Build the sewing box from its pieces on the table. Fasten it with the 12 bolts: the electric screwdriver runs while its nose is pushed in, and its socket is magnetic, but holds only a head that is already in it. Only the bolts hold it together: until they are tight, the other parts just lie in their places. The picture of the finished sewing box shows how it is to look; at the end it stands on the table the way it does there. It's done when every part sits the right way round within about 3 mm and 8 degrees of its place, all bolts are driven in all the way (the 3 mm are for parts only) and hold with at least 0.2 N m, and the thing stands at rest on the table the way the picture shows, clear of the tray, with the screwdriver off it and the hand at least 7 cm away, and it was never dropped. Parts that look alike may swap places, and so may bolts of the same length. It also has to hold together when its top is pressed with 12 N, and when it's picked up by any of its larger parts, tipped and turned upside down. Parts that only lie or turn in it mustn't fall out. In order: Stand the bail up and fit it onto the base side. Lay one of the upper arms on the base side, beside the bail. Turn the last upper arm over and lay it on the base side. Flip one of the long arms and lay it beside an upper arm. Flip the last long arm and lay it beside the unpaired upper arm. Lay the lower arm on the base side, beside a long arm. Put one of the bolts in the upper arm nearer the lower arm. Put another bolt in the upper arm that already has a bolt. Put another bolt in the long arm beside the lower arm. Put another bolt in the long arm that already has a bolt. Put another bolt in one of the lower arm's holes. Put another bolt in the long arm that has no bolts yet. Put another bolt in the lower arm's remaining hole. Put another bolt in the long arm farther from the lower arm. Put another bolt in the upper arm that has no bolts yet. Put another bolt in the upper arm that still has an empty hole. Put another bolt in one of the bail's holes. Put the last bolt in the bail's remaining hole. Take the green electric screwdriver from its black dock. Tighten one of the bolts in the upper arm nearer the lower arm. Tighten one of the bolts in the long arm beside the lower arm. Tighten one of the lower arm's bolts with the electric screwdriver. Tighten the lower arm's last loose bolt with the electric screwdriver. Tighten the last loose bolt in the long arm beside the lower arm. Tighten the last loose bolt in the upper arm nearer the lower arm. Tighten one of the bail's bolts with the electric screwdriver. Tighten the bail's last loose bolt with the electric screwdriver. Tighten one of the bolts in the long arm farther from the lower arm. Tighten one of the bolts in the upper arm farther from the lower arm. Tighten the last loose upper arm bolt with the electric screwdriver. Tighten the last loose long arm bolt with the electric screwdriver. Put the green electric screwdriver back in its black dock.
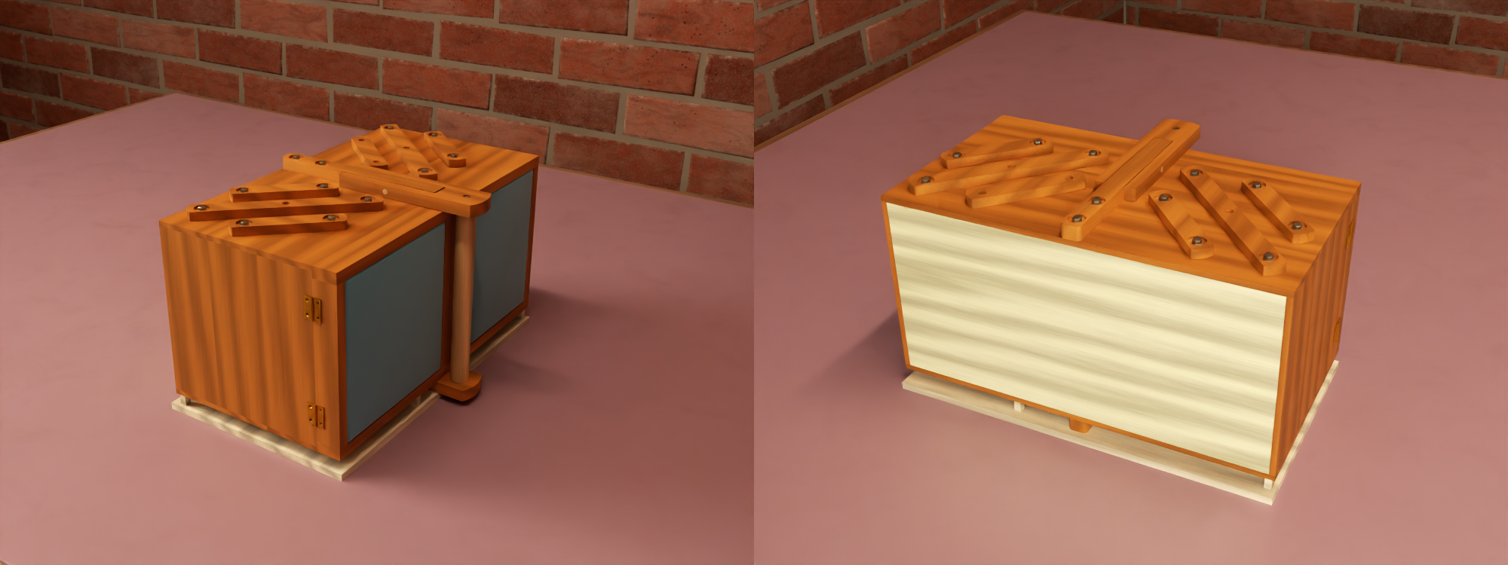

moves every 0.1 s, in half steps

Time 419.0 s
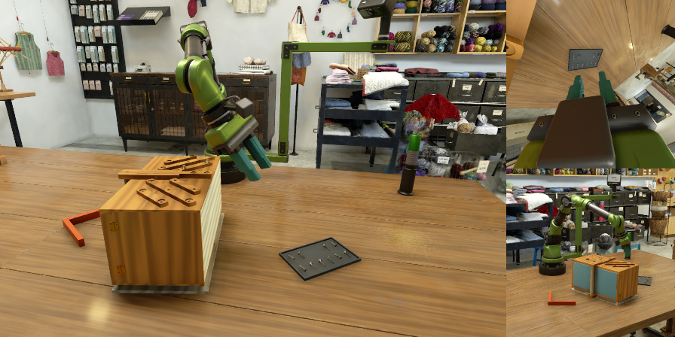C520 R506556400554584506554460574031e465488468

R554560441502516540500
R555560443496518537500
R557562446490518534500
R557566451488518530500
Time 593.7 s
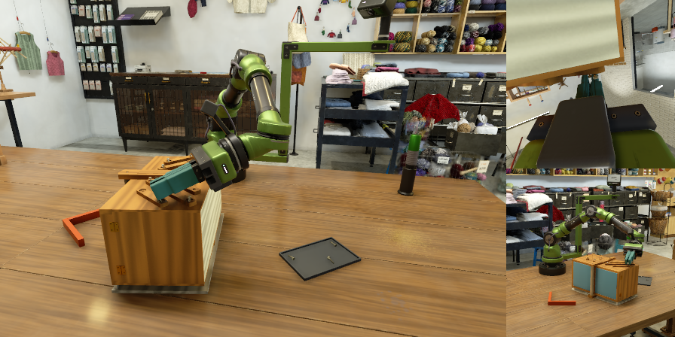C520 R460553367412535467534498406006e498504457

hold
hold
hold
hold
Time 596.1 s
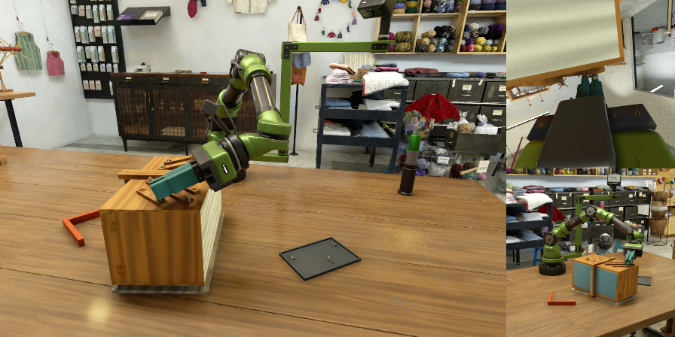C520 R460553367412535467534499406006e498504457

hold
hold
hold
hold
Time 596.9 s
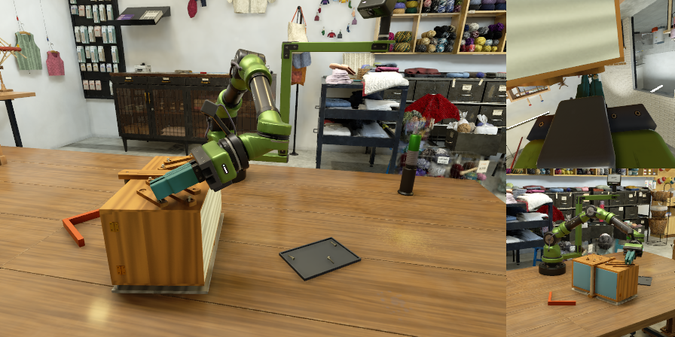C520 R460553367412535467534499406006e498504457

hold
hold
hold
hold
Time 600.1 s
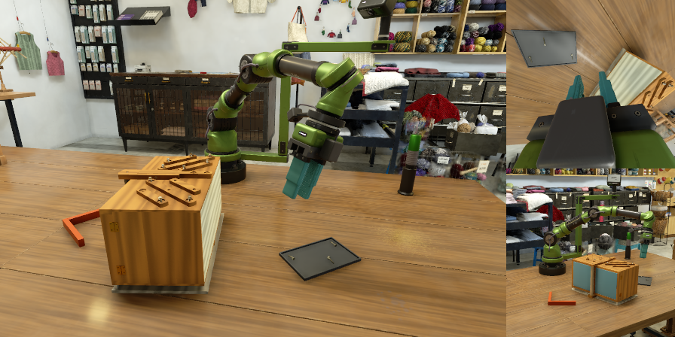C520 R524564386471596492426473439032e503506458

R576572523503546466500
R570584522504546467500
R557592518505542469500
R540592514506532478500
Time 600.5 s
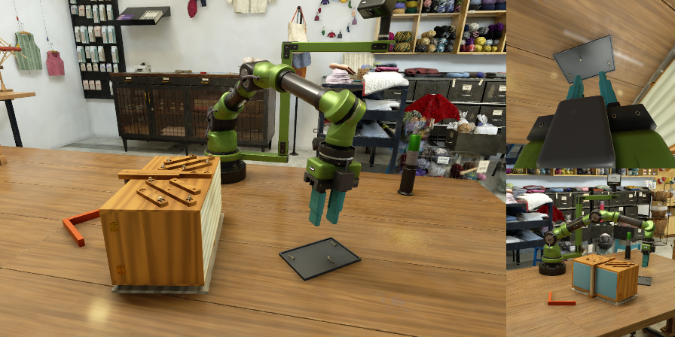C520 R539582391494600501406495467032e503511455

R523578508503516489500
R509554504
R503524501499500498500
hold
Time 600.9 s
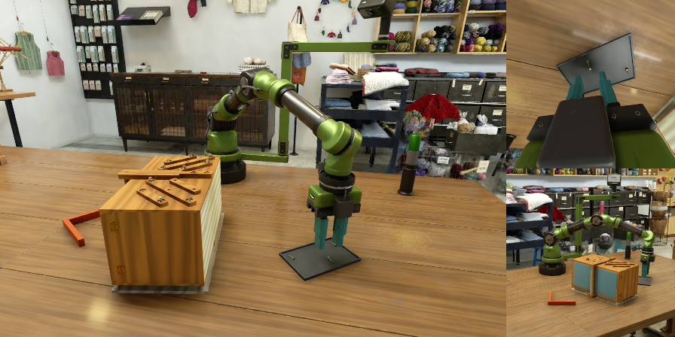C520 R542594392499600503404500474032e503515453

hold
hold
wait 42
R500502500500500500480
R500504500500498500500
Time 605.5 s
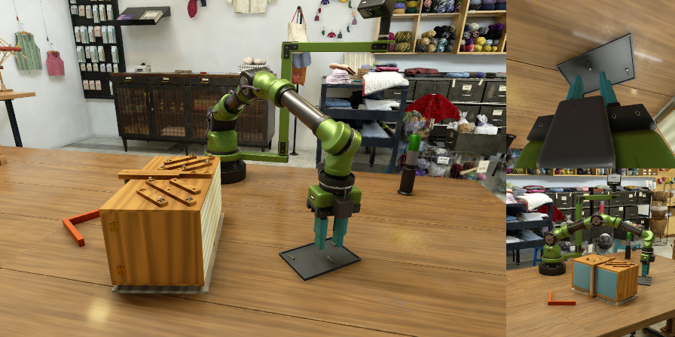C520 R542594392499600503404500473032e503515453

R498508501500494500500
R498510501500492500500
R497512499500490500500
R497516499500486500500
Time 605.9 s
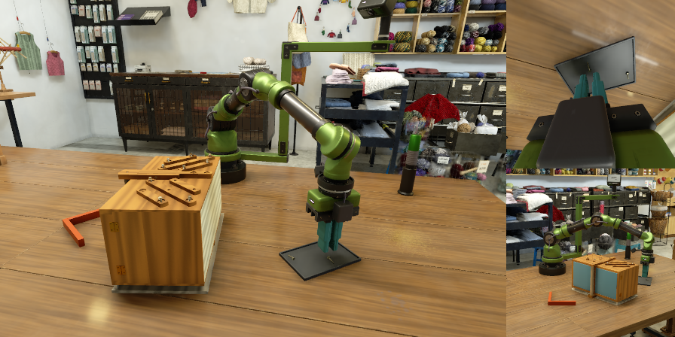C520 R542596392499600503405500468012e503515453

R497518499500484500500
R497516499500488500500
R498514501500492500500
R500512500
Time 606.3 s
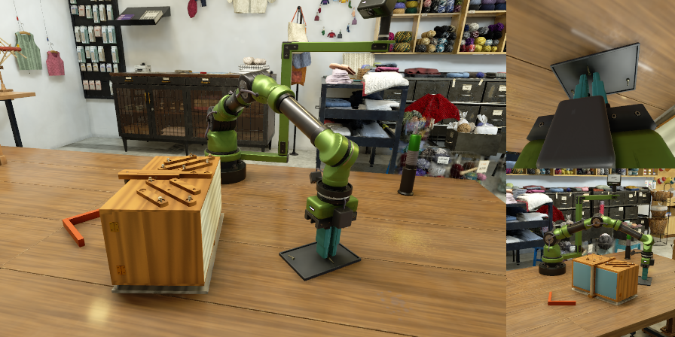C520 R541599392499600503409500460012e503516452

R500512500
R500508500
R500506500
hold
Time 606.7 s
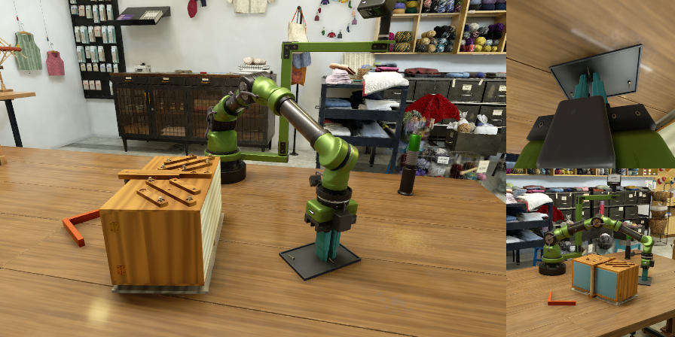C520 R541601391499600503409500459012e503517452

hold
R500502500500500500489
hold
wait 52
R500494500
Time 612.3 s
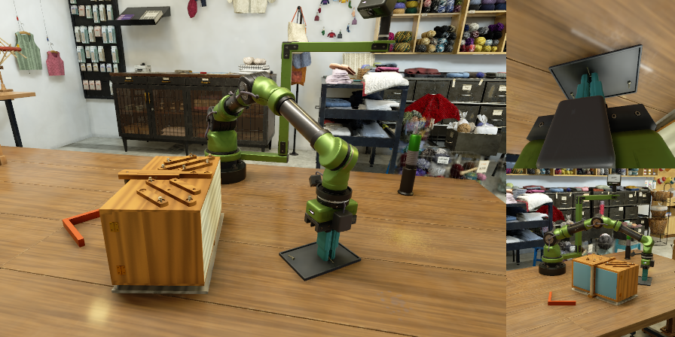C520 R541601391499600502409500459006e503517452

R498468501502502499500
R496438498502504499500
R488414495502510496500
R477404497506518494500
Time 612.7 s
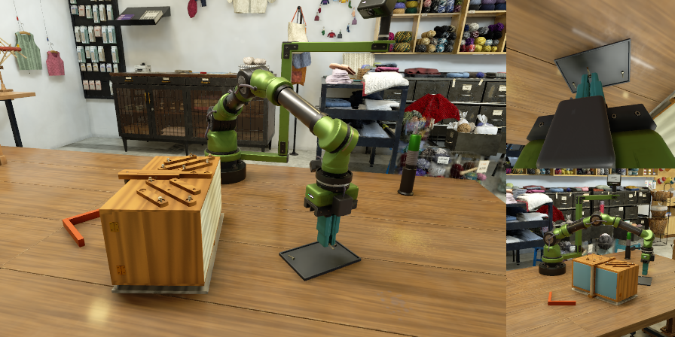C520 R540590391500600504407502463006e501513453

R466404494510528490500
R458412492514536488500
R451424491514544485500
R447434492515548482500
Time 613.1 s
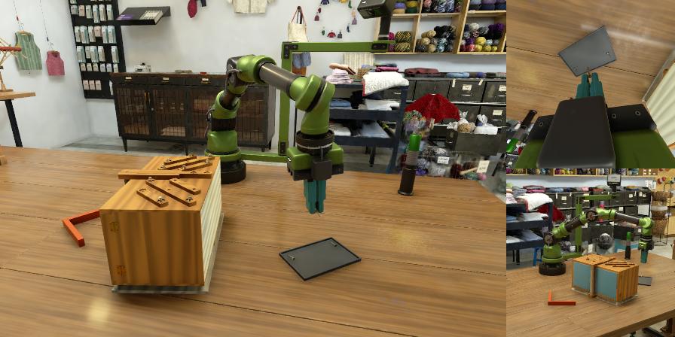C520 R533572390509599510402511484006e493506454

R444444491517550481500
R445452488517550481500
R446460487517548481500
R446466487517548481500
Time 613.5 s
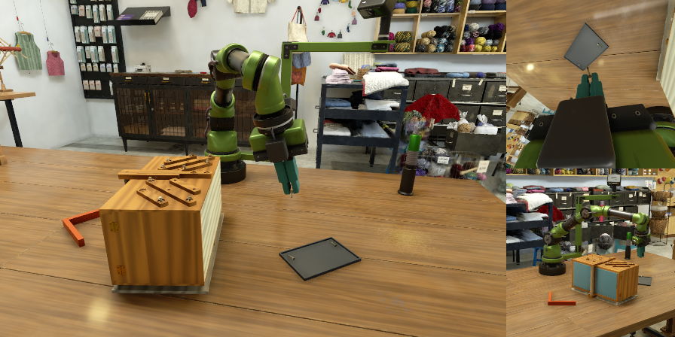C520 R519560387530594515407526527006e483503454

R446470487517548481500
R444472486517548481500
R444472486517548481500
R444474486516546479500
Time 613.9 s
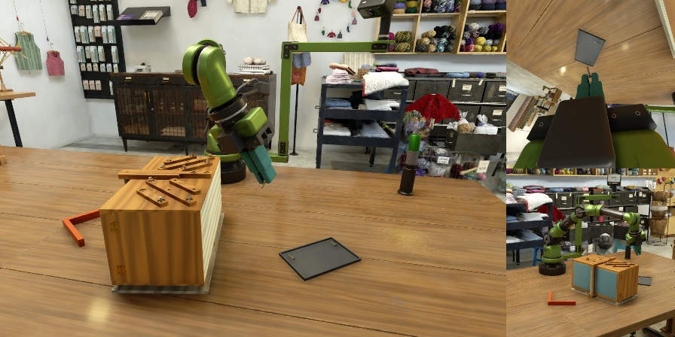C520 R507553384549587512428532561006e473501455

R443476485517546478500
R441478486517546478500
R438480485516546477500
R436480486516546477500
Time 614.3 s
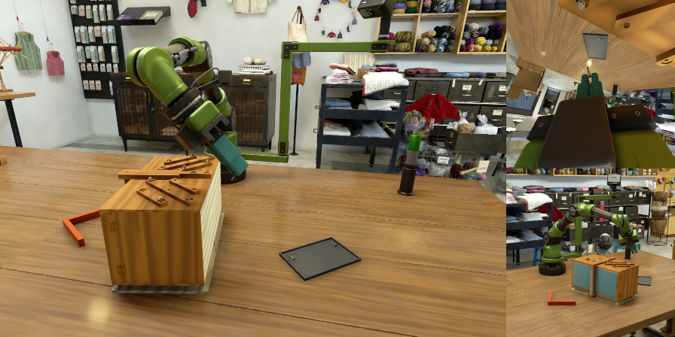C520 R496549382563578504454533583006e463499457

R435482487517546474500
R433484488517544474500
R429486490516544472500
R428488491516544472500
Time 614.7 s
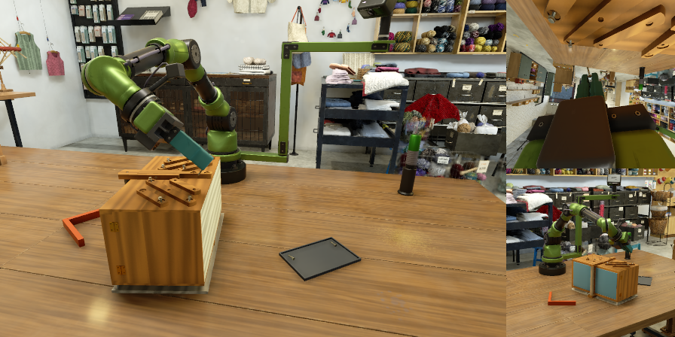C520 R480545379577562487496525597006e454498461

R426490492516544472500
R425494495515542470500
R425500497514540469500
R430506499513536471500
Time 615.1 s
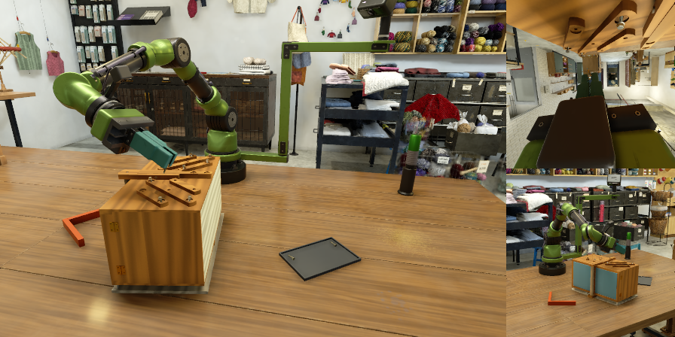C520 R465543378582549470527512595006e447497465

R440514500511530475500
R453522502507524480500
R473528502504516486500
R491530501503508494500
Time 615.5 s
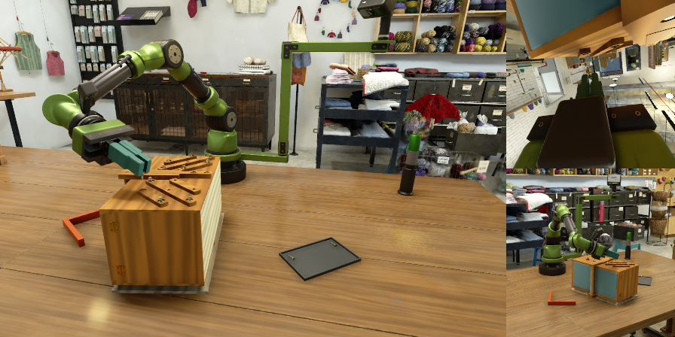C520 R453548378582536455548499587006e442498466

R498518501
hold
R500500500
hold
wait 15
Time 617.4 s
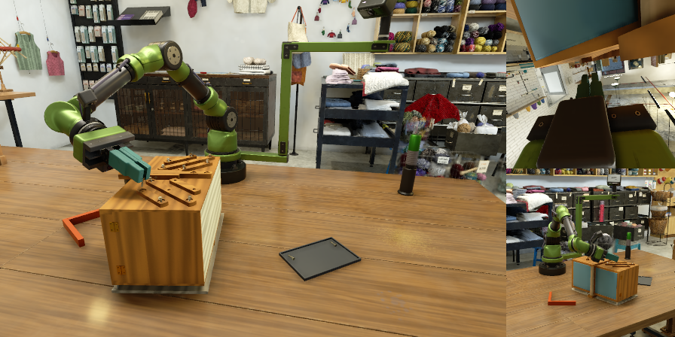C520 R453550378582536455549498587006e441498466

R500504500
R498510501
R498512501
R498510501
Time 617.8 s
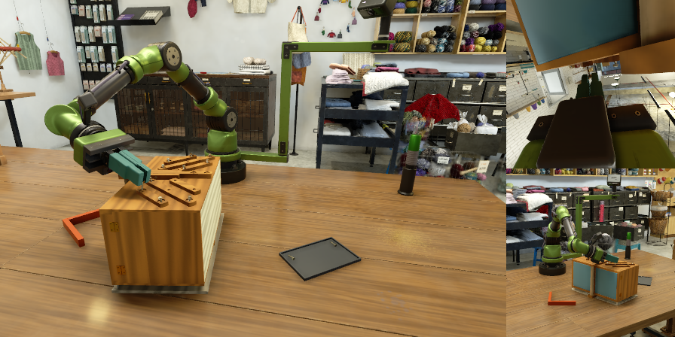C520 R453552378582536455549498587006e441499466

R500508500
R502506499
hold
R503504498
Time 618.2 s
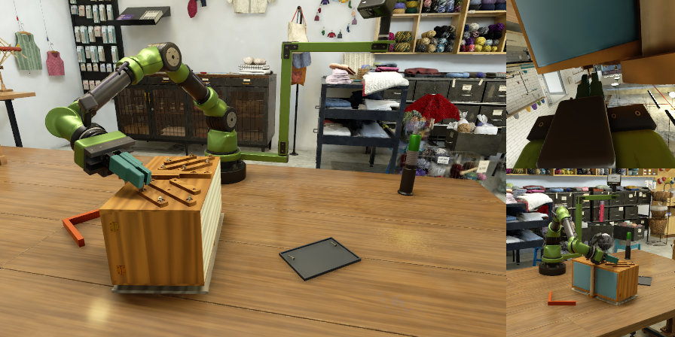C520 R453553378582536455549498587006e441499465

hold
R502502499
hold
R500502500
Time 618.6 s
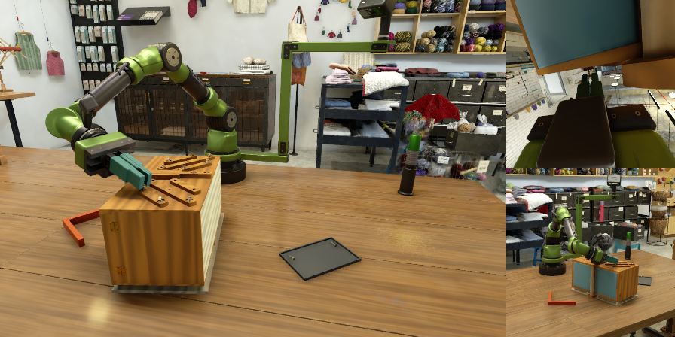C520 R453553378582536455549497587006e441499465

hold
hold
hold
hold
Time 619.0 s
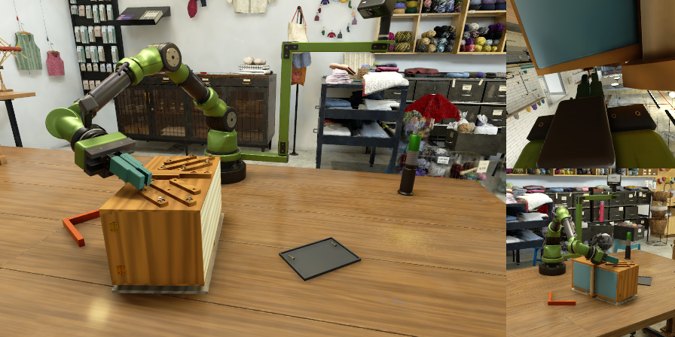C520 R453553378582536455549497587006e441500465

hold
hold
hold
hold
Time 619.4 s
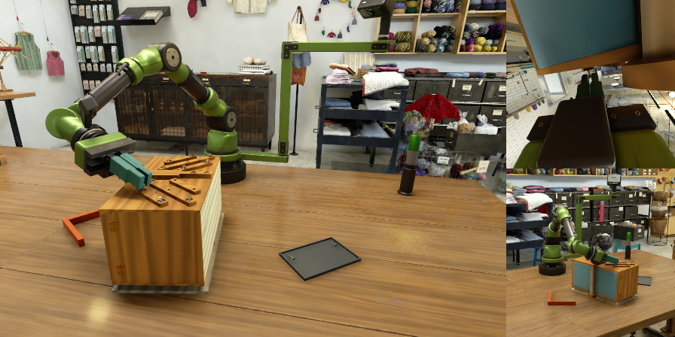C520 R453553378582536455549497587006e441500465

hold
hold
hold
hold
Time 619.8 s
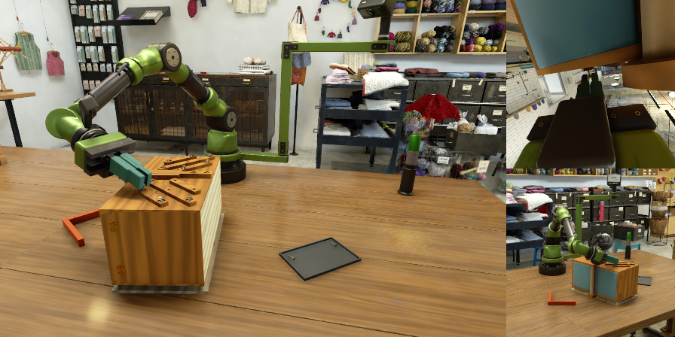C520 R453553378582536455549497587006e441500465

hold
hold
hold
hold
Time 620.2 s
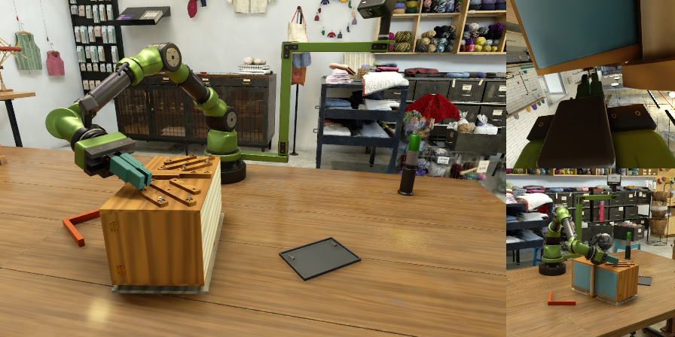C520 R453553378582536455549497587006e441500465

hold
hold
hold
R500500500500502500514
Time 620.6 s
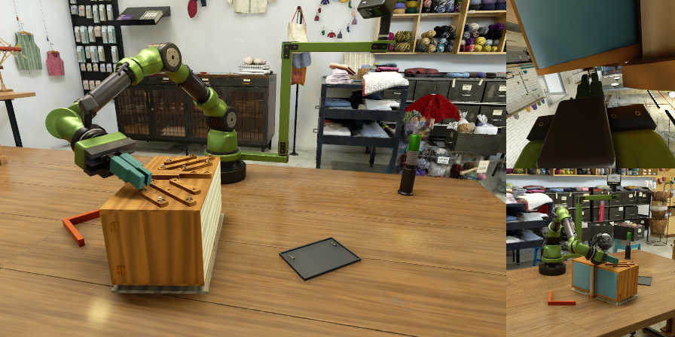C520 R453553378582536455549497587006e441500465

R500500500500502500504
R500498500500500500500
R499492498
R499482498500500500511
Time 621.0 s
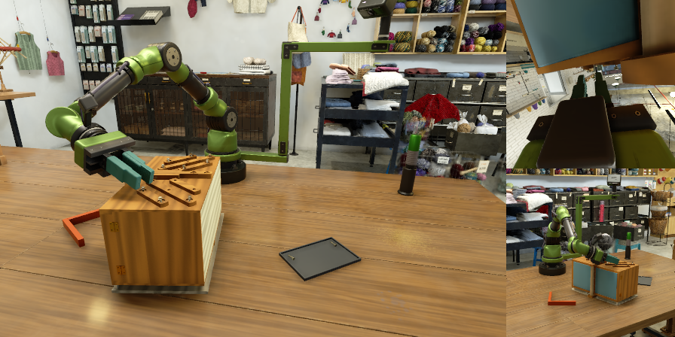C520 R453553378581536454550497587019e441499465

R507466500502500503500
R517454502508502509500
R540454502517504518500
R570466506526504529500
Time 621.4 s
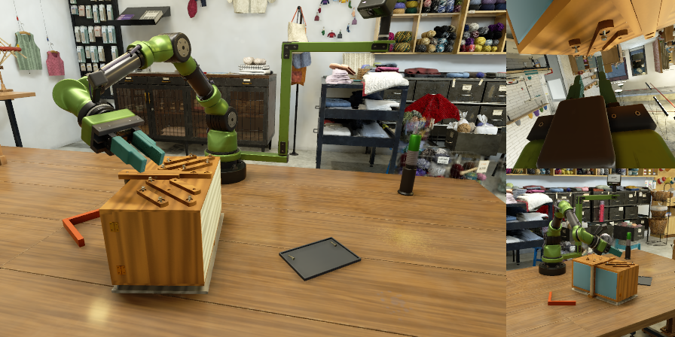C520 R459543378577548457552494585031e447493468

R589482506529506534500
R595496508528508532500
R594508510527508531500
R592516511527508531500
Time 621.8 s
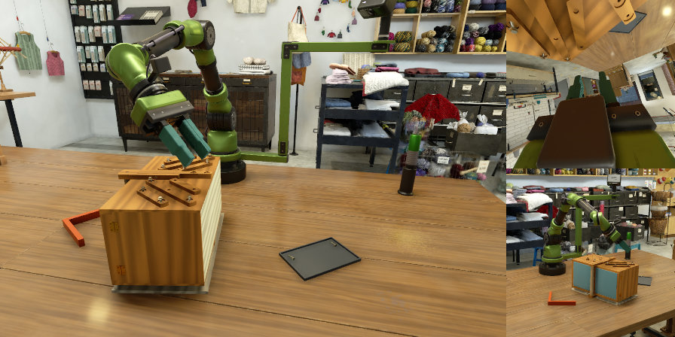C520 R480543380560573466558490581031e464485472

R590522512525508532500
R590528512523508531500
R588536512522508529500
R585544511522510529500
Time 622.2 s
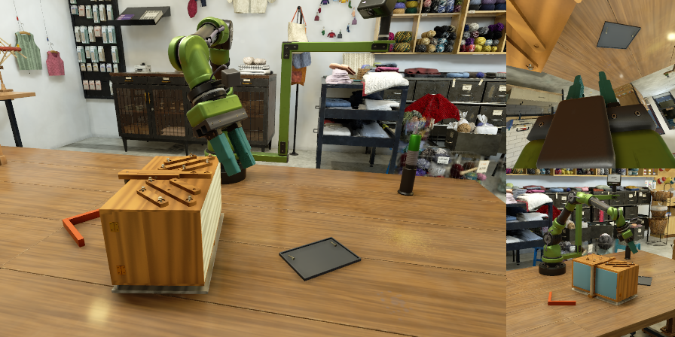C520 R499550383540589477565491576031e477484473

R580550511522510529500
R577556513521510527500
R570564513518508527500
R564572511515508526500
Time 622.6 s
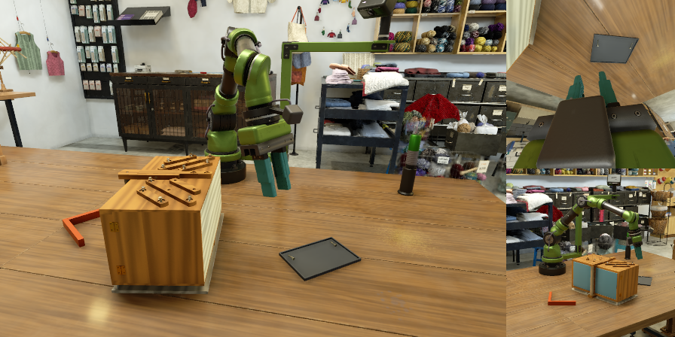C520 R515563385519597488571495570031e491490468

R556580509513508522500
R546588508512508521500
R534592506510506517500
R525594507507504512500
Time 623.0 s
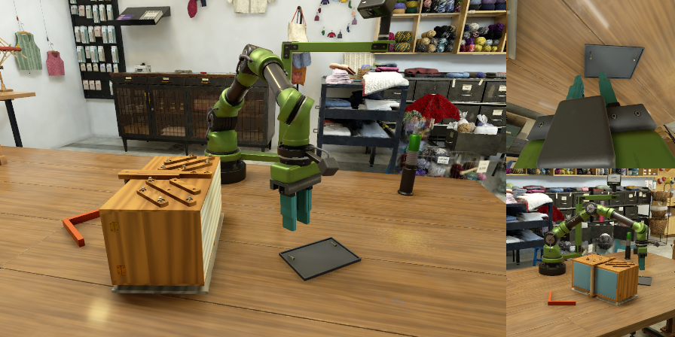C520 R524582387504600496575499566031e503501462

R515582503504502507500
R509566499
R504540500
hold
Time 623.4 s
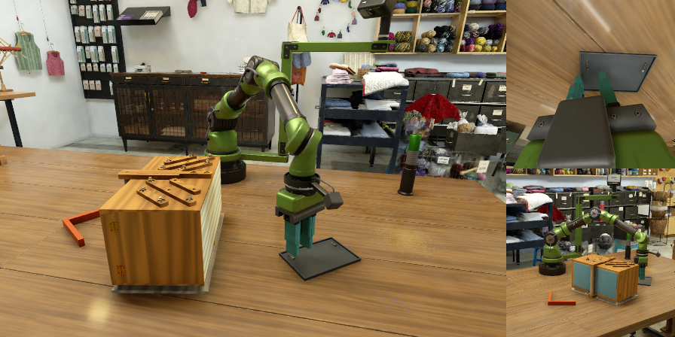C520 R526594387502600498576500565031e506508459

hold
R500500500
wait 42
R500500500500500500480
R499504498
R499508498
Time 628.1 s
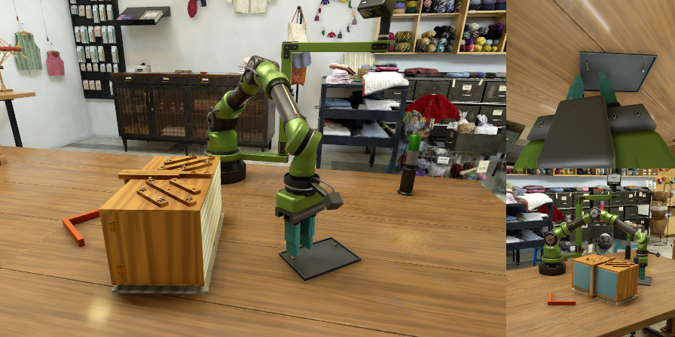C520 R526594387502600497576500565031e506509458

R497510499
R497512499500502500500
R496518498
R496518498500502500500
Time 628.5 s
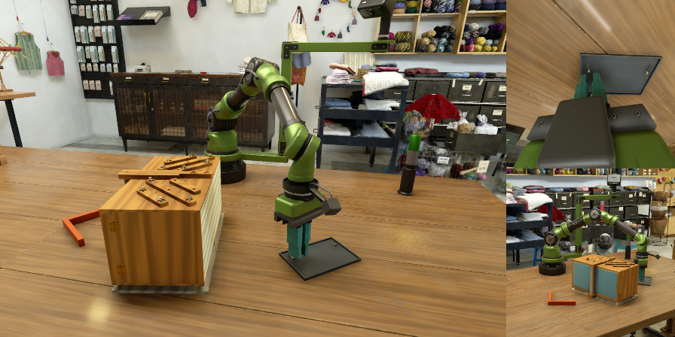C520 R525596387502600497576500565011e506510458

R499514498
R500510500
R500508500
R500506500
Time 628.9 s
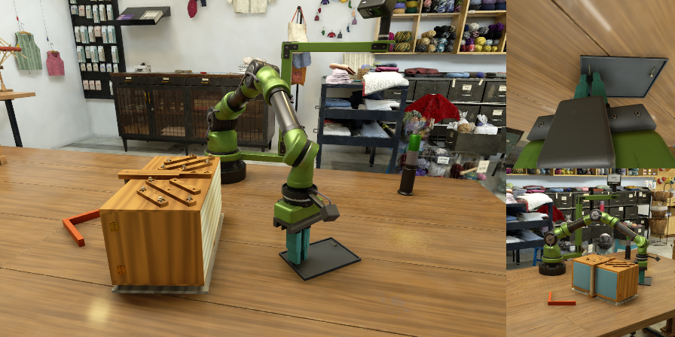C520 R525600387502600497577500564011e507511457

R501504502
R504502502
R504504502
R500506500
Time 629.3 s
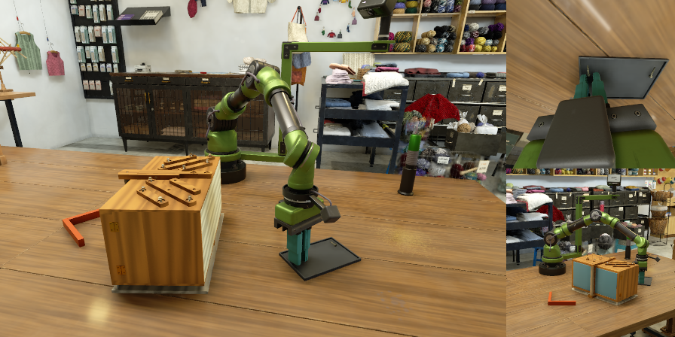C520 R526600387502600497577500564011e507511457

R498508501
hold
R500504500
R499502498500500500489
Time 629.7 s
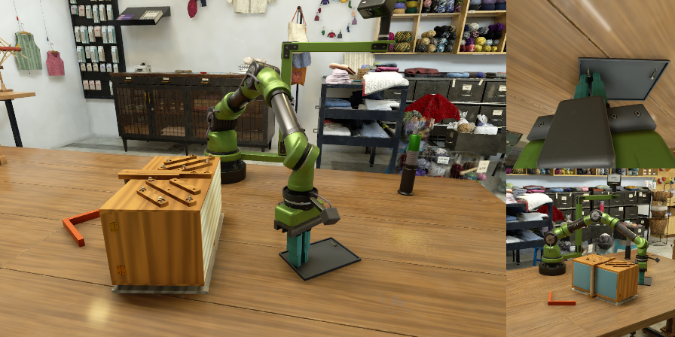C520 R526601387502600497577500564011e507512457

hold
hold
R500502500
hold
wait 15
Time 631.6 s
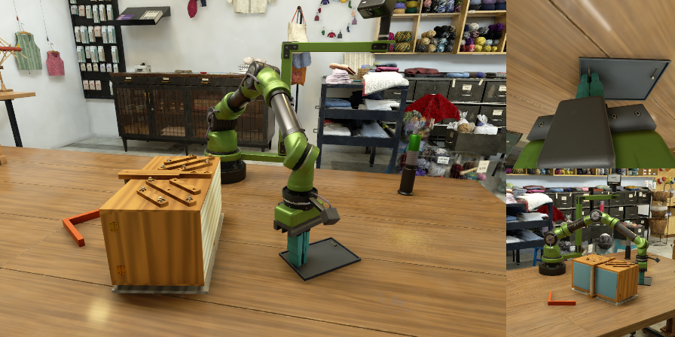C520 R525601387502600497577500564006e507512457

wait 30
R501492502
R499462503501496502500
R495430503502488503500
R488410511506474506500
